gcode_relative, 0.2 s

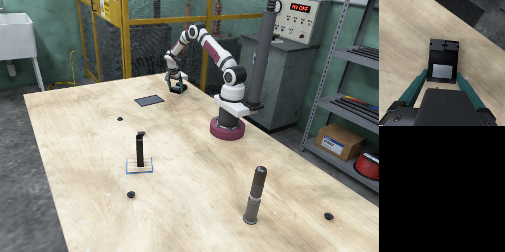R -8 -523 16, -29 -18 -94, -52 85 -1, 71. Camera 830 913 728, -48 -72 -50, -85 52 6

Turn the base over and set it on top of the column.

G91 G1 X0.0 Y0.0 Z0.0 A0.0 B0.0 C0.0 S70.3
